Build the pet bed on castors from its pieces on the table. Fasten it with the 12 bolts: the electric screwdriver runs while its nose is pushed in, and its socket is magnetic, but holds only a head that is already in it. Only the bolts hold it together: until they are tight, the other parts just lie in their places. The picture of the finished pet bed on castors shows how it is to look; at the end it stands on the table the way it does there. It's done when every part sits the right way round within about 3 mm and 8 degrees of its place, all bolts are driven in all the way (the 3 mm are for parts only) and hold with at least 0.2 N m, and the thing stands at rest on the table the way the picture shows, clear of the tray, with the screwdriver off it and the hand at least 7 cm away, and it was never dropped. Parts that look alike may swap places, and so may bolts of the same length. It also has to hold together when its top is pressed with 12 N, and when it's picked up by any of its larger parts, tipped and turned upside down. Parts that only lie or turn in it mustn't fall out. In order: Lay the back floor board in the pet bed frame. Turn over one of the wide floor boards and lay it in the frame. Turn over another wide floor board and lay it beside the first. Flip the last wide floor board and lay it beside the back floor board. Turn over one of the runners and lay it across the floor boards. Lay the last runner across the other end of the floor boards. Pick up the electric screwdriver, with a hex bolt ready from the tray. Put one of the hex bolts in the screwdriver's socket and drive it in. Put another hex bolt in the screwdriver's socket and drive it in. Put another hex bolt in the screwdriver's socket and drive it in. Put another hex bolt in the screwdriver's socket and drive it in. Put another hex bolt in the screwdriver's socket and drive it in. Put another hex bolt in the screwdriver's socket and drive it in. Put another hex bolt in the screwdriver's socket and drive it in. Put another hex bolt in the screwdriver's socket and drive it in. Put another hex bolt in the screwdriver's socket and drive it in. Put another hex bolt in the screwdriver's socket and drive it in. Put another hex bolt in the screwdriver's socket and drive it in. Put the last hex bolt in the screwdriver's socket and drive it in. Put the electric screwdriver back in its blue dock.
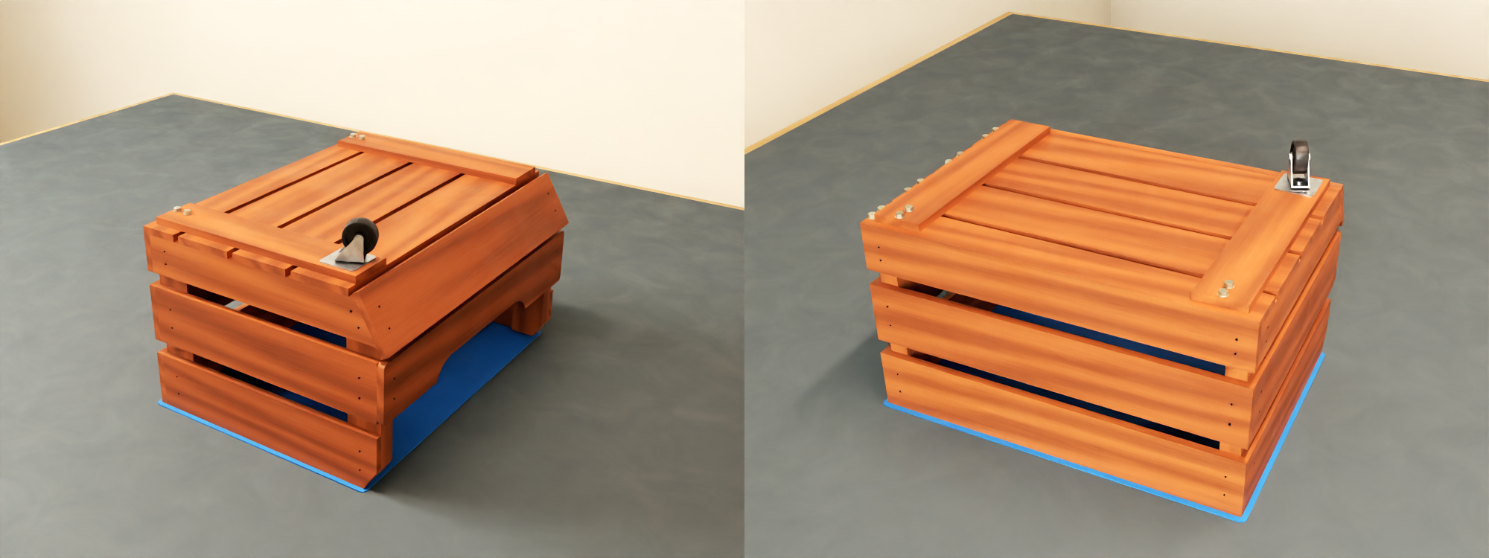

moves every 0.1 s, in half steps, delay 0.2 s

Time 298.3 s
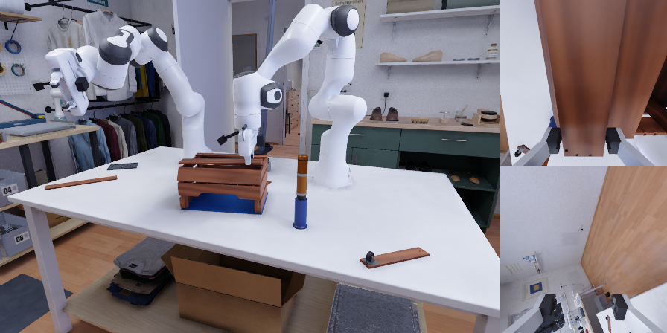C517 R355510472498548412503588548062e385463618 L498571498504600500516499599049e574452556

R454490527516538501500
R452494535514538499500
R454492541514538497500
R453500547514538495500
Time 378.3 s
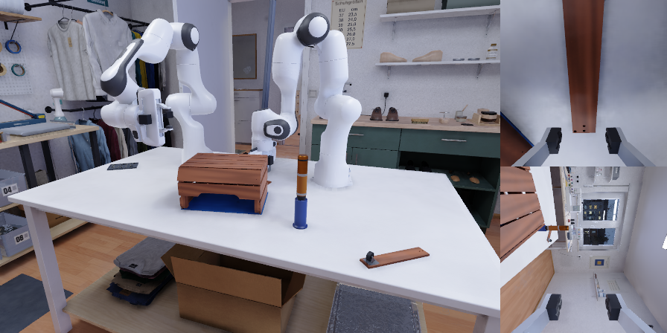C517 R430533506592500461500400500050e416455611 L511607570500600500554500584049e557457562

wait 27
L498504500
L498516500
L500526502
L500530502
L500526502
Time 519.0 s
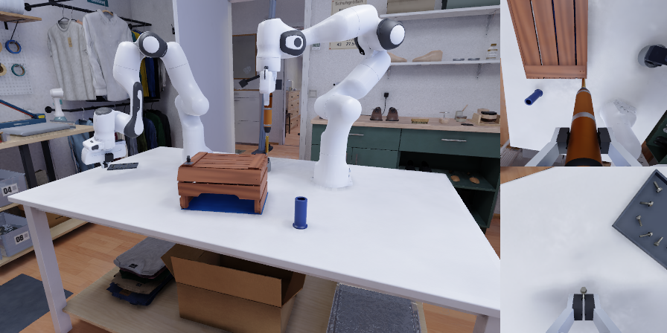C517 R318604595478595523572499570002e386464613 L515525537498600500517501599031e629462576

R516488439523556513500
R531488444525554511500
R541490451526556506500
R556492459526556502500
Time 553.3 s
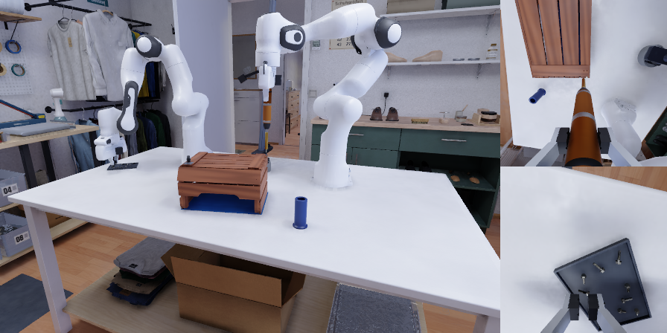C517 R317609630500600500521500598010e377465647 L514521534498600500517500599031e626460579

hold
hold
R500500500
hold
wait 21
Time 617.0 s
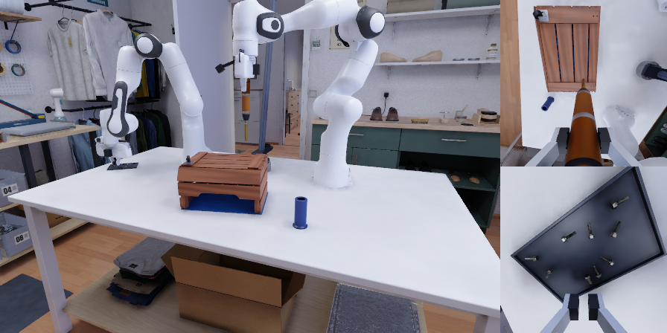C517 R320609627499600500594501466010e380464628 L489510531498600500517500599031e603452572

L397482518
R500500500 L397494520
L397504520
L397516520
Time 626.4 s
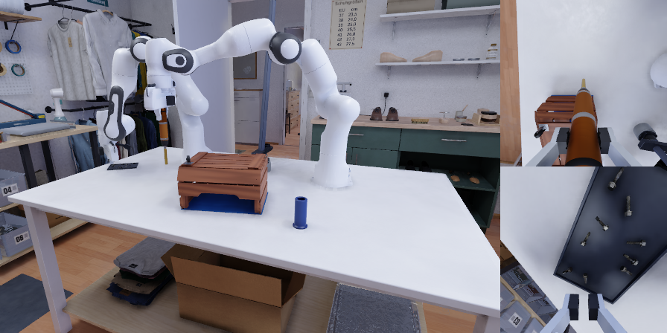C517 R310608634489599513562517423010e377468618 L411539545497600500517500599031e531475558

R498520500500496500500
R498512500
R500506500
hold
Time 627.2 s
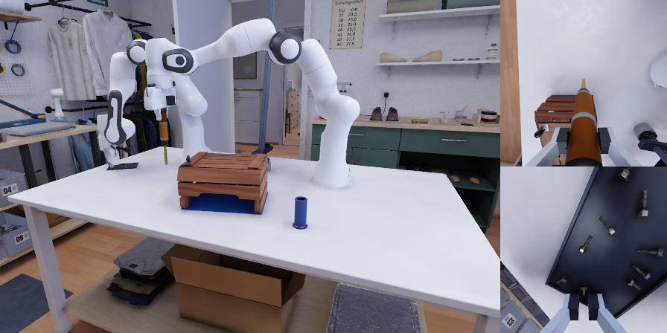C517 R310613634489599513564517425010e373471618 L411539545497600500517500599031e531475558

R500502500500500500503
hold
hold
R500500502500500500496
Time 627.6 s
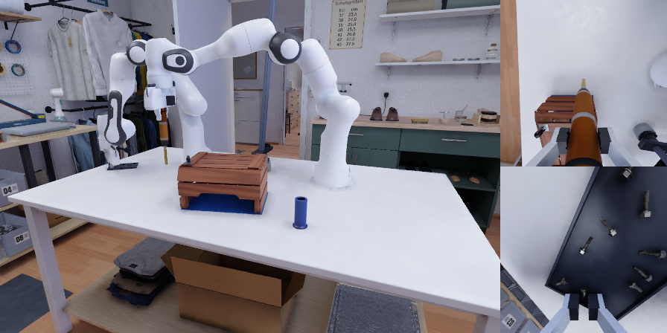C517 R310614634489599513564517425010e372471618 L411539545497600500517500599031e531475558

hold
hold
hold
R502500498
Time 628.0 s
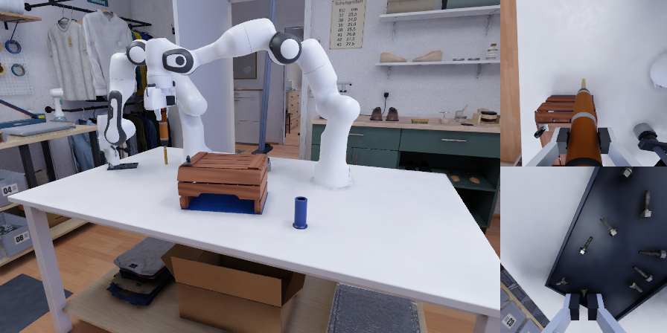C517 R310614634489599513564517425008e372471618 L411539545497600500517500599031e531475558

R504500494
R506500492
R506500494500498500503
R504500496494500496503
R504502498487500491503
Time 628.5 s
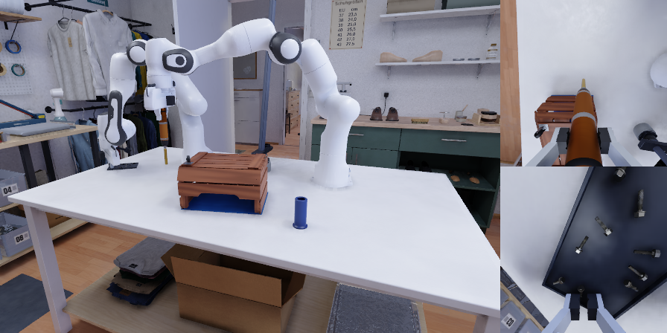C517 R311614633489599513565517425008e373471617 L411539545497600500517500599031e531475558

R502502498487500489497
R502502498487500489500
R502504496489500491500
R502504498492500492500
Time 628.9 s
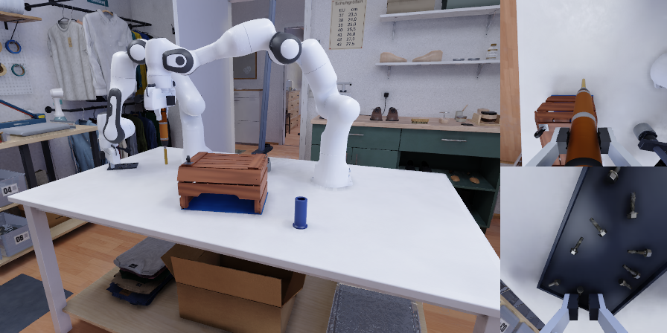C517 R311614633495600506565508425010e372470625 L411539545497600500517500599031e531475558

R502504498494500494500
hold
hold
R502504498500500500497
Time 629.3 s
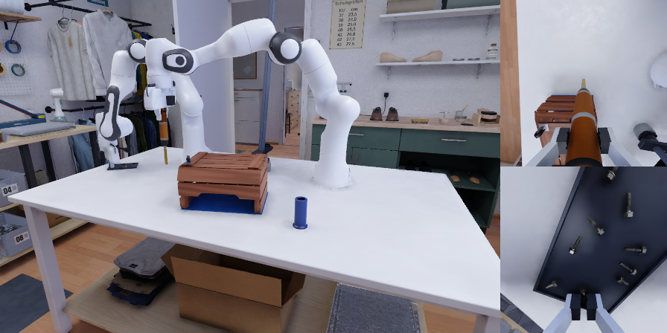C517 R311614633499600500565500424007e372469628 L411539545497600500517500599031e531475558

hold
hold
R504506498500498498500
hold
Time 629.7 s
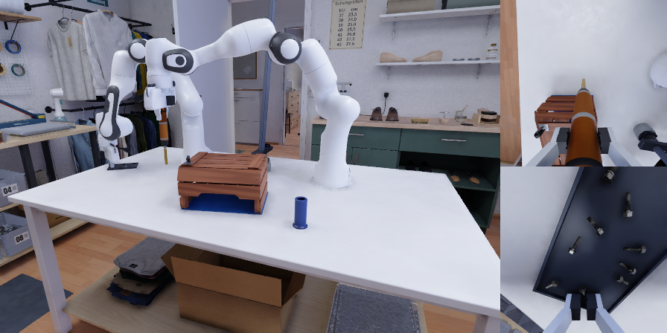C517 R311613633499600500565501424000e372469628 L411539545497600500517500599031e531475558

hold
hold
hold
hold
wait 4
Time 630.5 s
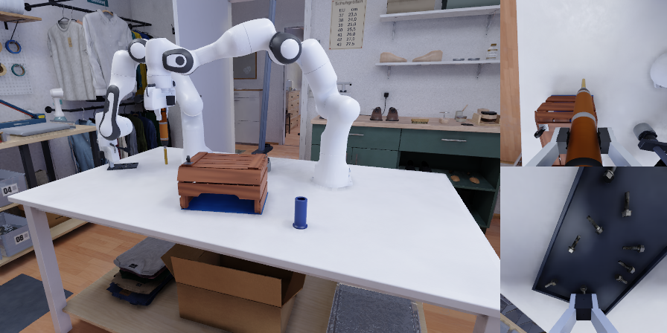C517 R311614632499600500566500425000e372469628 L411539545497600500517500599031e531475558

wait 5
R502506502500500500510
hold
hold
hold
hold
R500500502
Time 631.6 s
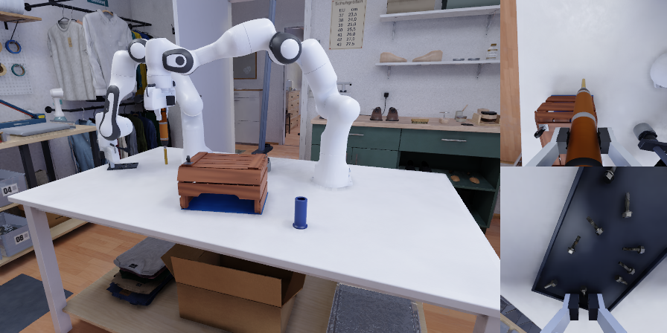C517 R311614632499600500566500425010e372469628 L411539545497600500517500599031e531475558

R500496502
R500488500
R500482500502500500500
R496478502508500506500
R492476506517500513500
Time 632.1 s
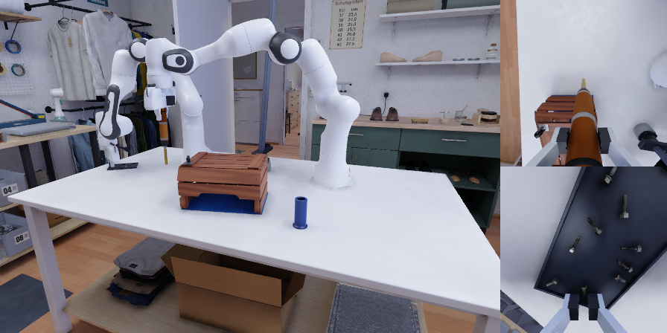C517 R311612633499600500566501425010e374468627 L411539545497600500517500599031e531475558

R491482509517500515500
R494494508513500513500
R498500506508500508500
hold
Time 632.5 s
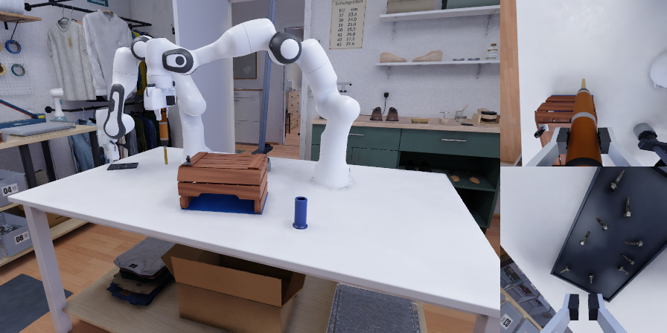C517 R310608634490599510565514425010e377467621 L411539545497600500517500599031e531475558

hold
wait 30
R500502500
R502506496500498500500
R506512494498496498500
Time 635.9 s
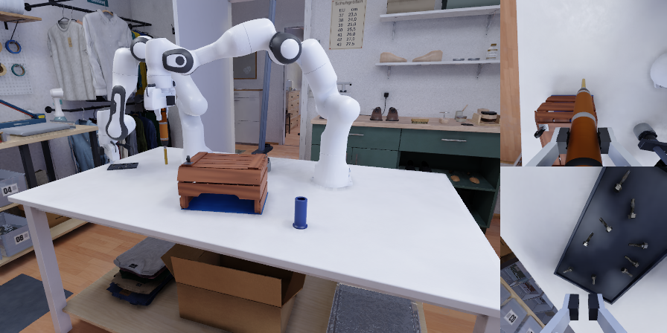C517 R310608634489599512565516426010e377467620 L411539545497600500517500599031e531475558

R508516492498494498500
R508518492498494498500
R506516494
R502512498498498500500
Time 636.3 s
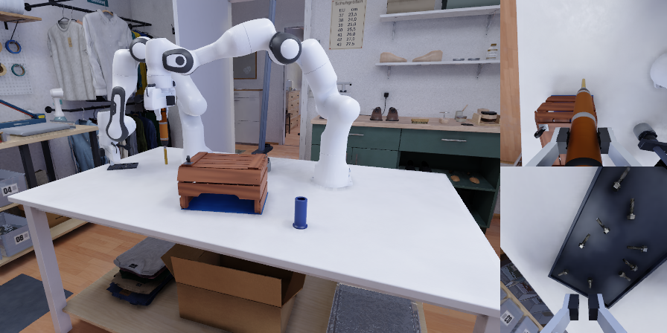C517 R311611633490599511568515428010e375468621 L411539545497600500517500599031e531475558

R500508500
hold
R500502500
R500502500
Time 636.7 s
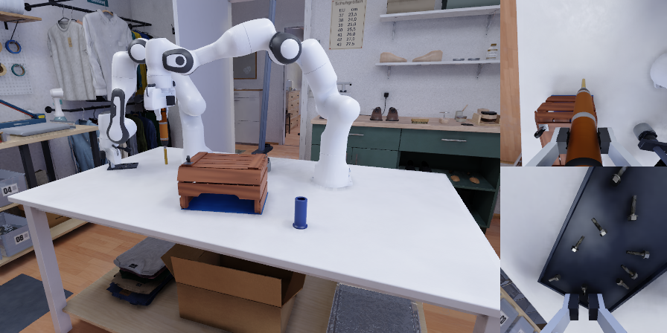C517 R312613632490599510569514429010e373470621 L411539545497600500517500599031e531475558

R500504500
hold
hold
R500500498500500500503
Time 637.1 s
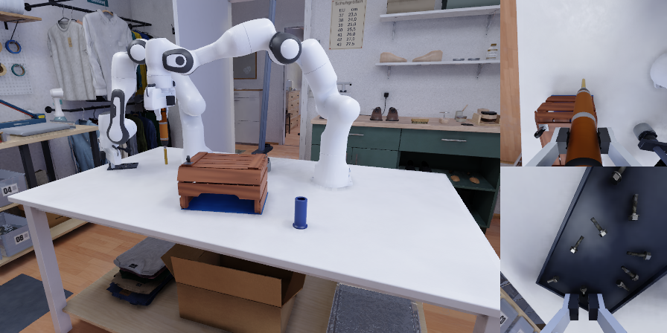C517 R312614632490599510568514428010e372470621 L411539545497600500517500599031e531475558

hold
R500500500500500500496
hold
hold
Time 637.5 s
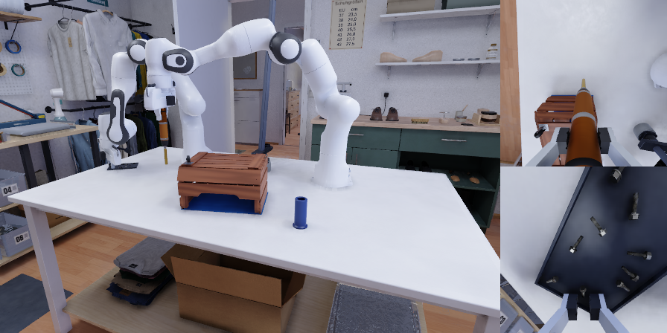C517 R312614632490599510568514428013e372470621 L411539545497600500517500599031e531475558

hold
hold
R500500498
R502500496
R504502496498500496503
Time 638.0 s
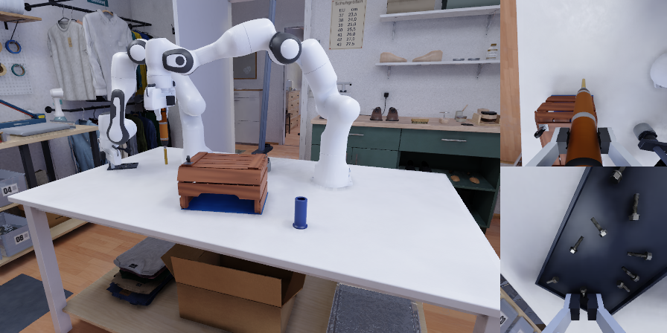C517 R312614632490599510568514428008e372470621 L411539545497600500517500599031e531475558

R504502498494500492503
R502502500489500489500
R502502498489500489497
R504502498491500491500
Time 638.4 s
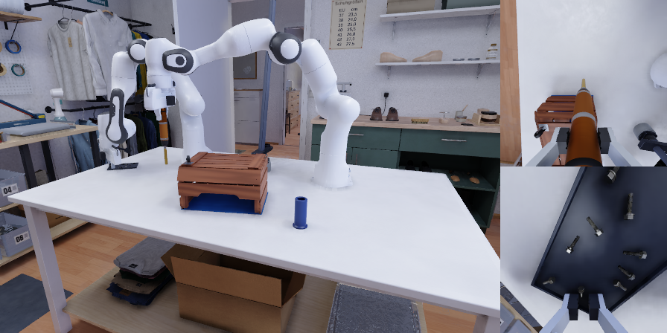C517 R312614632494600506569508428011e372469625 L411539545497600500517500599031e531475558

R504504498492498494500
R502504498494498496500
hold
hold
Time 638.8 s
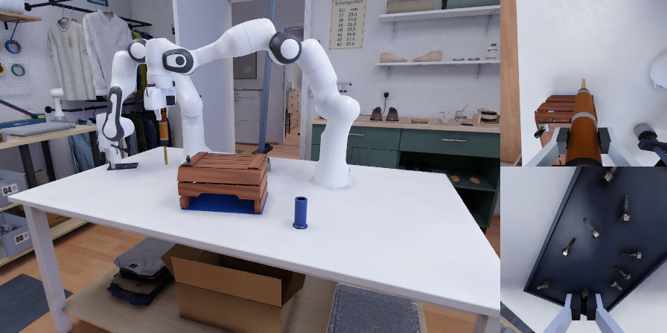C517 R313614631499600500570500428007e372469629 L411539545497600500517500599031e531475558

R500500500500502500497
hold
hold
hold
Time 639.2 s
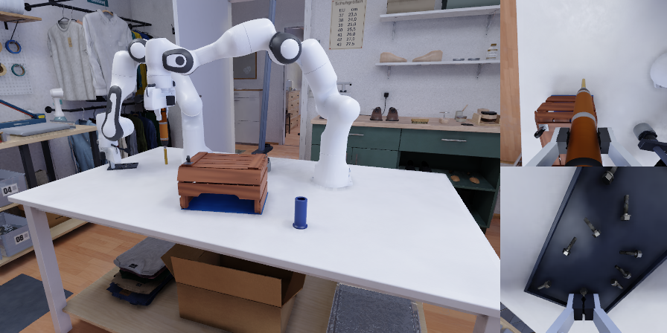C517 R312614631500600500569500428002e372469629 L411539545497600500517500599031e531475558

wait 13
R500494500
R502486500
R509476489504504496500
R525470476509508489500
R544466457515514483500
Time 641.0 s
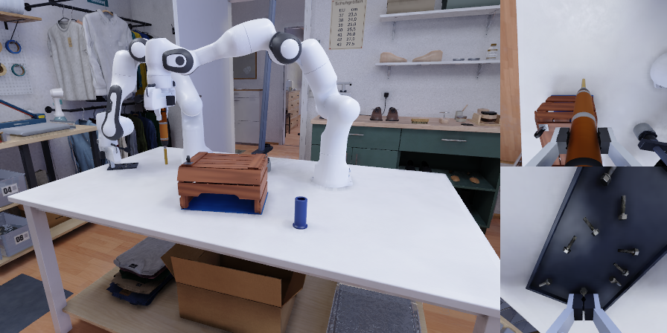C517 R313613631500600500569500427002e374467628 L411539545497600500517500599031e531475558

R561466442521522475500
R570468430524524470500
R576468427522524469500
R578470427520524467500
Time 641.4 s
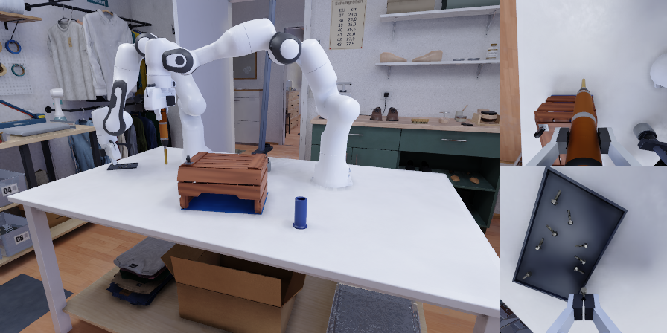C517 R323606621514598510559500419002e385462621 L411539545498600500517500599031e531475558

R576472427518524465500
R576476427518524465500
R578476425516524465500
R580478425512524463500
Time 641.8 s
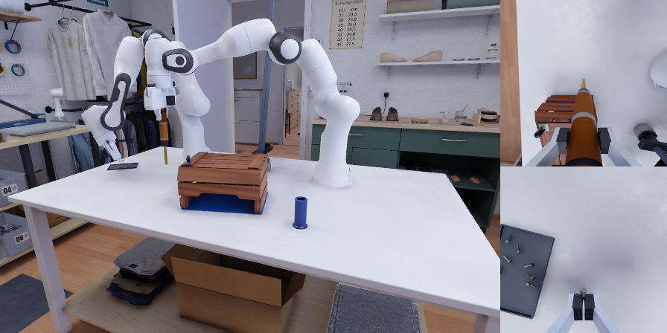C517 R339600606539590519543500410002e390460617 L411539545497600500517500599031e531475558

R580480425510524463500
R580482425510524463500
R580484425508524463500
R580486425506524462500
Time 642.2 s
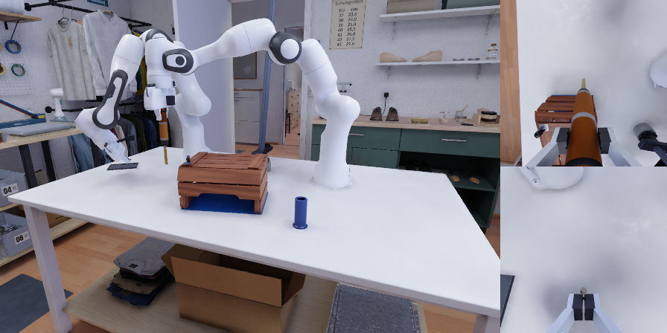C517 R356595591563576518527501404002e390462612 L411539545497600500517500599031e531475558

R580486425504524462500
R580488427502524462500
R582492427500526464500
R582494427500526464500
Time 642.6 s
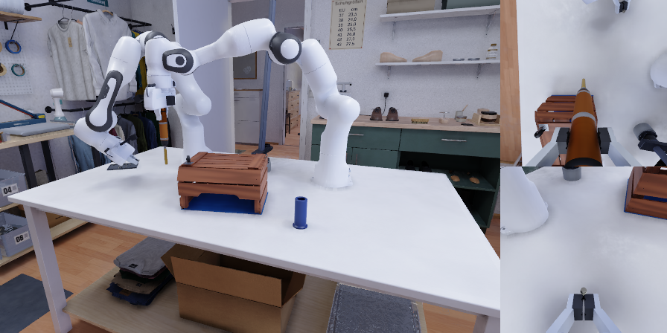C517 R373592575582556509510501401002e388465606 L411539545497600500517500599031e531475558

R584496429498524464500
R584500431496522464500
R584502435496522466500
R582504437496522470500
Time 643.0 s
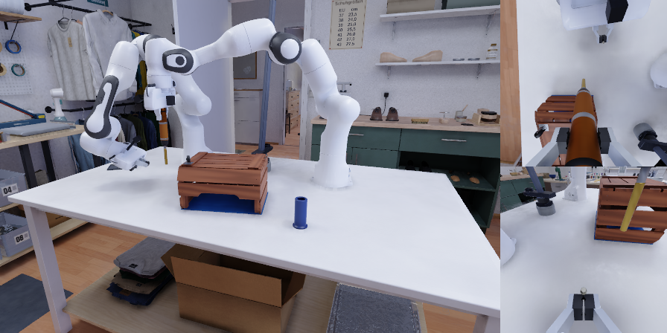C517 R390591560594534494493500400002e385470600 L411539545497600500517500599031e531475558

R579506441495520476500
R563506456497514482500
R544502473497508490500
R523500489
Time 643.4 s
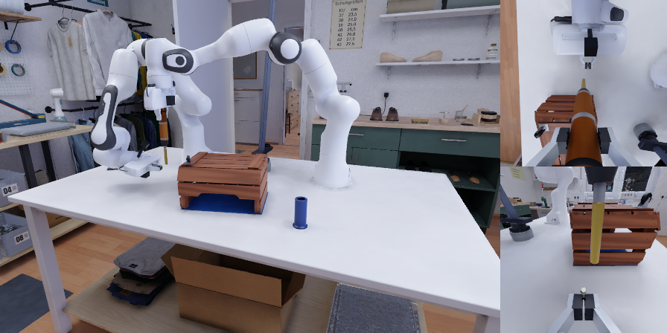C517 R407592547597515480480500402002e384474594 L411539545497600500517500599031e531475558

hold
hold
hold
hold
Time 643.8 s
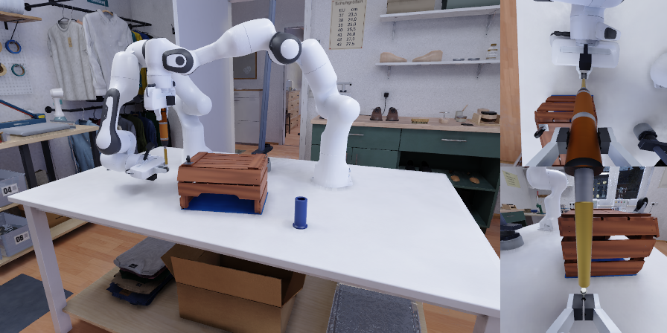C517 R411592545597512478478500402002e385475594 L411539545497600500517500599031e531475558

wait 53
L500502500
L502508500
L502512500
L500510500
L500508500
L502510500
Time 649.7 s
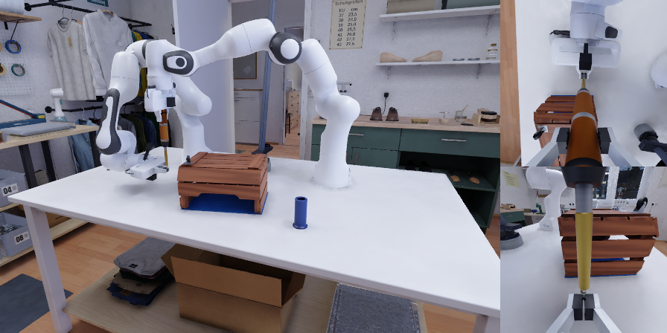C517 R411592545597512478478500402002e385475594 L411541545497600500517500599031e531475557

R502498498500500496500 L502512500
R502498498498500492500 L502516500
R502498500497500488500 L502516500
R502496500497500488500 L504512500
